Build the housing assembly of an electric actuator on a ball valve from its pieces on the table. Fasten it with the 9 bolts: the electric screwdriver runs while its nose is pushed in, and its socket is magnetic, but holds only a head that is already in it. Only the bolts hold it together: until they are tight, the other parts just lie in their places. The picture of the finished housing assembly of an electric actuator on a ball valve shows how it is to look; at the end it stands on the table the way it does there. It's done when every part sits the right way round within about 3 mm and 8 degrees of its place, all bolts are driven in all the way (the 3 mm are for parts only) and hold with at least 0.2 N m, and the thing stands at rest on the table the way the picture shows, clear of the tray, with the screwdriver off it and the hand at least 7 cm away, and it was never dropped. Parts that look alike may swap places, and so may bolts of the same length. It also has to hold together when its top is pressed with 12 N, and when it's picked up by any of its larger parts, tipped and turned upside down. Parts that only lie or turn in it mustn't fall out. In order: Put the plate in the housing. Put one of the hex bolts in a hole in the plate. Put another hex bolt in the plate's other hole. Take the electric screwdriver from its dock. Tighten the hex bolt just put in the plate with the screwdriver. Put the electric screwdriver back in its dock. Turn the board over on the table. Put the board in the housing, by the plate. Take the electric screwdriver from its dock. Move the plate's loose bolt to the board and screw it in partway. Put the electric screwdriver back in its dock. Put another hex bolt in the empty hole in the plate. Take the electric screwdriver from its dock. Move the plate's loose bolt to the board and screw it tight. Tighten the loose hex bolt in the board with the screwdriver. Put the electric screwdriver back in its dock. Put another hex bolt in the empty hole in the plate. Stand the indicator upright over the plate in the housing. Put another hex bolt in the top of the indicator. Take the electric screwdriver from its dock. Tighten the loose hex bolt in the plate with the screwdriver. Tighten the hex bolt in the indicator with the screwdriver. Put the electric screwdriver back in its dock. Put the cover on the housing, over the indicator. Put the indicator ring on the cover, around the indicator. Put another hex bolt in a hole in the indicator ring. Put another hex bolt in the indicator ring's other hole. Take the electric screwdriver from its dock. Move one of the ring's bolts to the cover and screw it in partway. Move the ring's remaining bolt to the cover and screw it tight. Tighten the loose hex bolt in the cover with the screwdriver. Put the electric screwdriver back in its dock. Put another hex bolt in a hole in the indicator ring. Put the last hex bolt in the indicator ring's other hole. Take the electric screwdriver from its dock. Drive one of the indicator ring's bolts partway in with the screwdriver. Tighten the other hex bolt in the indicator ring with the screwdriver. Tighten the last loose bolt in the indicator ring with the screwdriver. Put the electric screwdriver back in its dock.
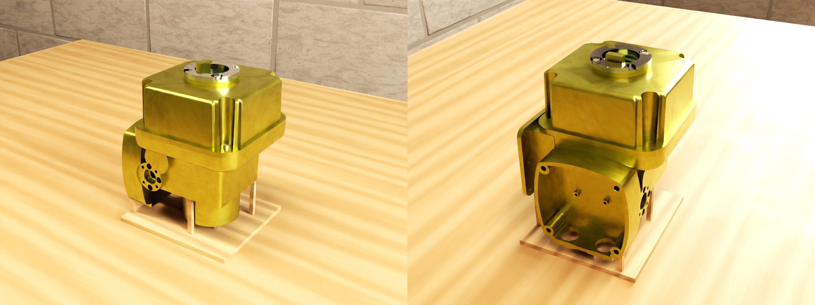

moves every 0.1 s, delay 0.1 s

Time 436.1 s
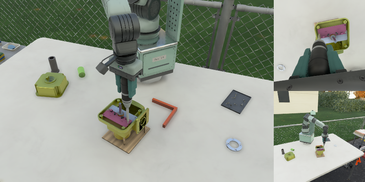C540 R489630405500600500419500558035e470547480

hold
hold
hold
hold
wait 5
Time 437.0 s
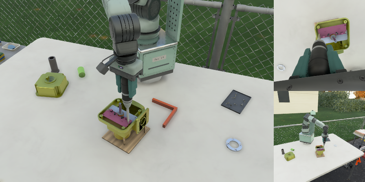C540 R490630405500600500418500558035e470547480

hold
hold
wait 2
R500499501
hold
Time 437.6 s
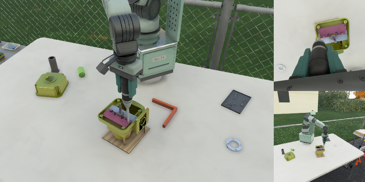C540 R490630405500600500418500558035e470547480

hold
hold
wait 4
R499499499
hold
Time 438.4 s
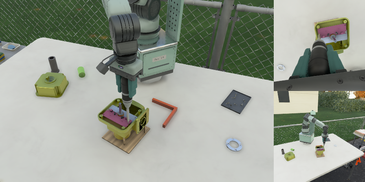C540 R490630405500600500418500558035e470547480

R500499499
hold
hold
hold
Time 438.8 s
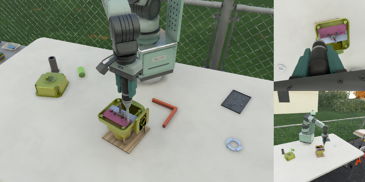C540 R490630405500600500418500558035e470547480

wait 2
R500499501
hold
R500499501
hold
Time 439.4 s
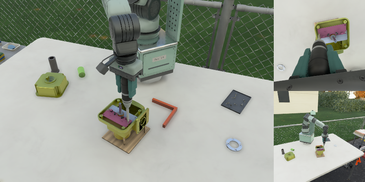C540 R490630405500600500418500558035e470547480

hold
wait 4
R500500500
hold
R500500500
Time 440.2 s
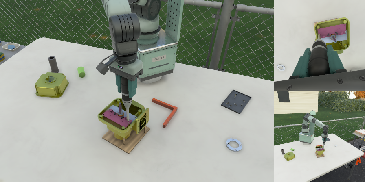C540 R490630405500600500418500558035e470547480

R500500500
R500501500
hold
R500500500
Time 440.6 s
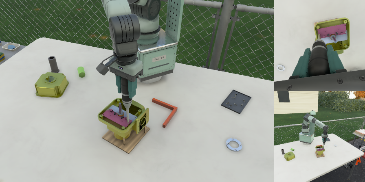C540 R490631405500600500418500558035e470547480

R500500500
R500501500
hold
R500500500
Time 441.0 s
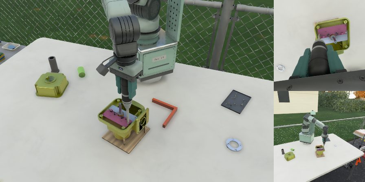C540 R490632405500600500418500558035e470547480

hold
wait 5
R500500500
R500501500
R500502500
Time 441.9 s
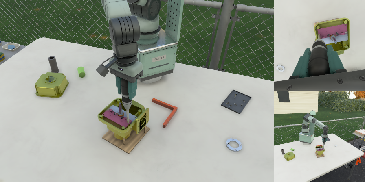C540 R490632405500600500418500558035e470547480

hold
R500501500
hold
hold
R500500500
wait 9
R499500501
hold
R498500500
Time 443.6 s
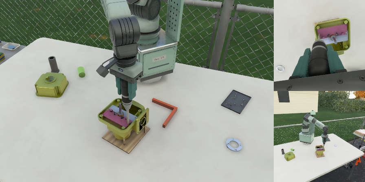C540 R489633405500600500418500558035e470548480

R499500498
R501500497
R503500498
R503500500
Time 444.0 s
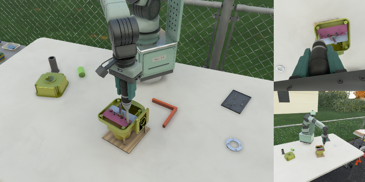C540 R489633405500600501419499558035e470548479

R502500502
R500500503
R499500503
R498500501
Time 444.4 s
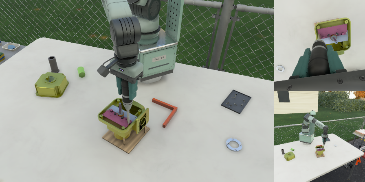C540 R490633405500600500418500558035e470547480

R498501499
R498500498
R500500498
R501500498
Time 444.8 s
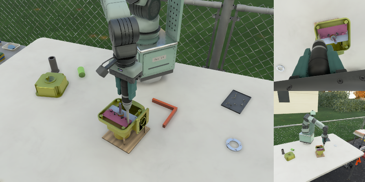C540 R489633405501600501418500558035e469548480

R502500499
R501500500
R501500501
R500500501
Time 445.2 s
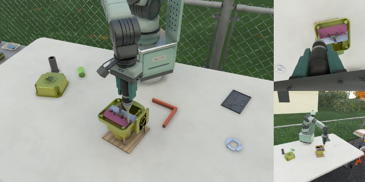C540 R490633405499600501418499558035e470548479

R499500501
R498500500
hold
R500500499
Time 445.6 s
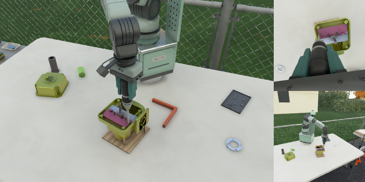C540 R489633405500600500418500558035e470548480

hold
R501500499
hold
R501500500
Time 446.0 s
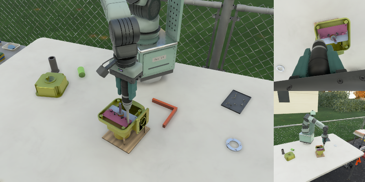C540 R490633405500600501419500558035e470548480

R500500501
hold
hold
R500500499
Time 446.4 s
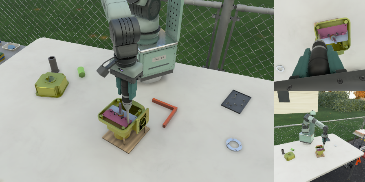C540 R490633405500600500419500558035e470548480

hold
hold
R500501500
hold
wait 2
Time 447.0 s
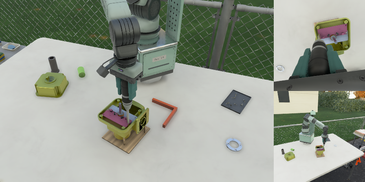C540 R490633405500600501418499558035e470548480

hold
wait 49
R500502500
R500503500
hold
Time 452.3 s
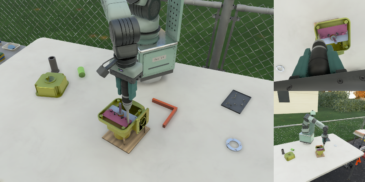C540 R490633405500600501418499558035e470548480

hold
hold
R500503500
hold
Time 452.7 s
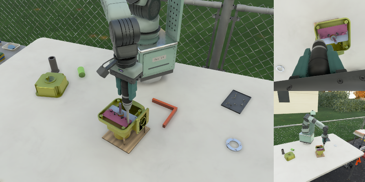C540 R490633405500600501418499558035e470548480

hold
hold
hold
hold
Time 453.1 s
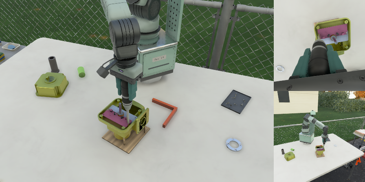C540 R490633405500600501418499558035e470548480

R500503500
hold
hold
hold
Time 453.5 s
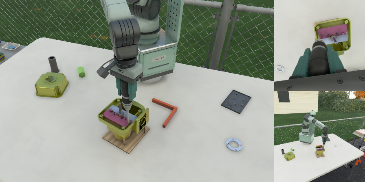C540 R490634405500600501418499558035e470548479

hold
hold
R500503500
hold
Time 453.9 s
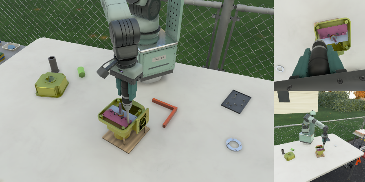C540 R490634405500600501418499558035e470548479

hold
hold
hold
hold
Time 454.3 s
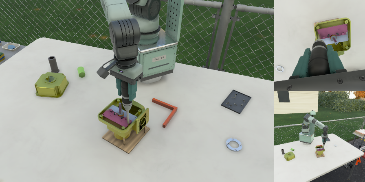C540 R490634405500600501418499558035e470548479

hold
hold
R500500500
R500498499
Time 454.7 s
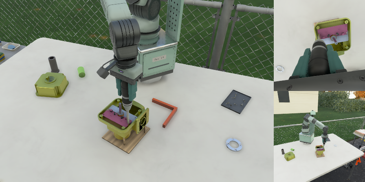C540 R490634405500600501418499558035e470548479

R500493500
R500487500
R500484500
R500487499
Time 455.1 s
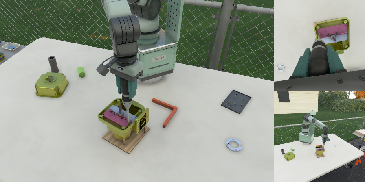C540 R490631405500600500418500558035e470547480

R500493499
hold
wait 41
R500498501
R498492502500502500500
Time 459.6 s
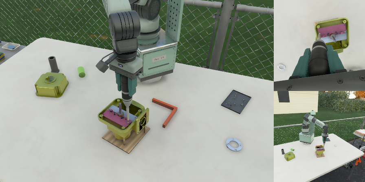C540 R490629405500600500418500558035e470546481

R496485504500504500500
R493474508500506500500
R490467513500508500500
R482467521500511500500
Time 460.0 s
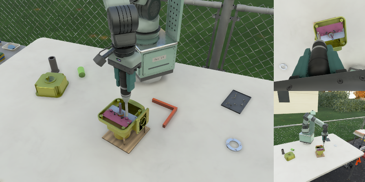C540 R488623407500600501421500562035e471543484

R475477529500512500500
R468487537500513500500e490481538
R466496541500512500500e484486540
R463499543501512500500
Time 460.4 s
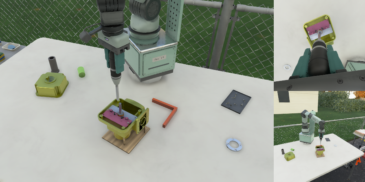C540 R479613418500600500433500574035e469535497

R463499541501512500500e490489539
R463499542500513500500e491491539
R464499543500513500500e490493540
R465499542500512500500e493494538
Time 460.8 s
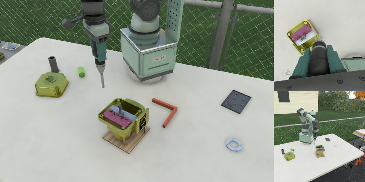C540 R463613436500600500447500585035e464530514

R464499543501512500500e493496538
R465499542501512500500e495497536
R465499541500512500500
R464499541500513500500e503496531
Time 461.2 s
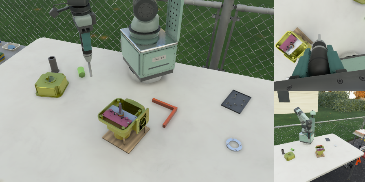C540 R449613454500600500463500593035e461528530

R464499540500513500500e496502532
R464499541501512500500
R464499542500512500500
R465498543500512500500
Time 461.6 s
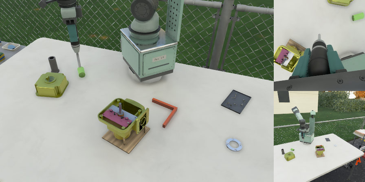C540 R434613471501600500481500598035e461528543

R464499545500513500500e503501525
R465500544501512500500
R464501543501512500500
R463500544500513501500
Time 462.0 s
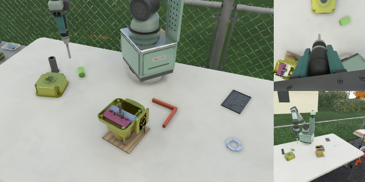C540 R419613490501600500499500600035e463528553

R464500543500513501500
R465499542500512500500
R466499541500512500500
R464500542500513500500e490512517
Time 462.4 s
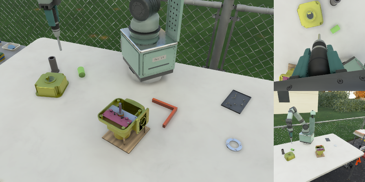C540 R404614508501600500517500599035e461530561

R465502540501512500500
R466508539500512500500
R471514532500512501500
R476524526500513501500
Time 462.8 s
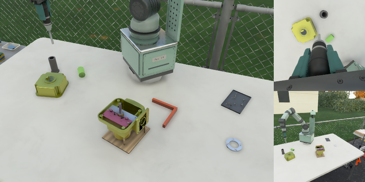C540 R390615525501600500534500594035e457536567

R481532521500512500500
R485542517500512500500
R488547515501512500500
R492547509500509500500
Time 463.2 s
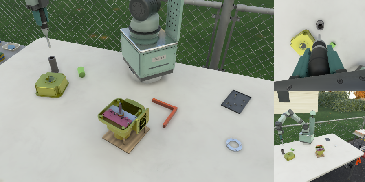C540 R381629535501600500551500586035e450543570

R495544505500505500500
R497542501
R499539499e485520503
R500535500
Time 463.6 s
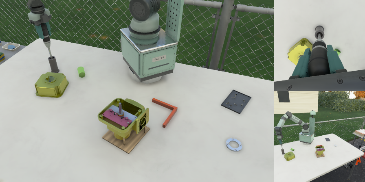C540 R379648538501600500558499581035e442551571

R501530499
R501521500
R501512500
R500504501
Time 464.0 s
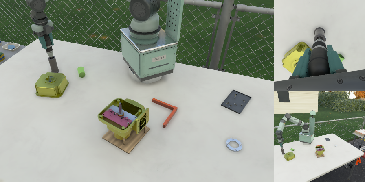C540 R379661537501600500558499582035e437558572

hold
hold
R500499500
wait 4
R500501500
R500503500
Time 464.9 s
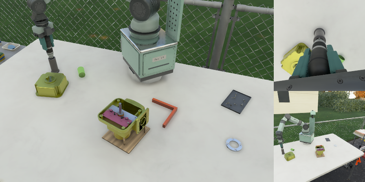C540 R379663538501600500558499581035e437559572

R500504501
R500503501
R500503500
R500503499
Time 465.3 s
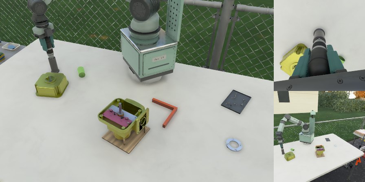C540 R379665538501600500558499581035e436559572

R499503499
R499503500
R500503500
R500499500
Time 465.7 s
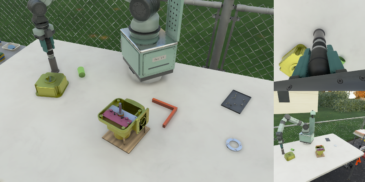C540 R379666538501600500558499581035e436560572

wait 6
R500500500500500500519
hold
hold
hold
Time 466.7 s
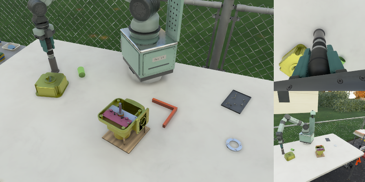C540 R379666538501600500558499581035e436560572

hold
hold
hold
hold
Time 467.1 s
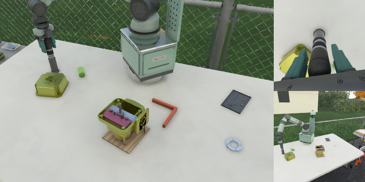C540 R379666538501600500558499581054e436560572

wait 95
R500495500
R500489500
R500477500
R501465500
R501456501
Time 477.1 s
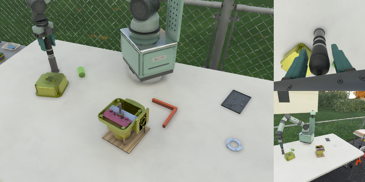C540 R379661538501600500558499582054e438558572

R502454499500499500503
R508459492501495502500
R517467483502490503494
R525481472502487504500
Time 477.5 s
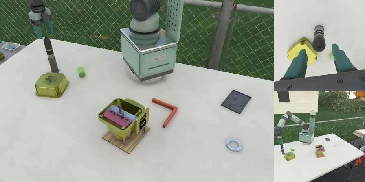C540 R380643537499600501556500583057e445548571

R530491463502486504492
R533497457502485504500e512483482
R533499456502485504500
R533500456502486505500
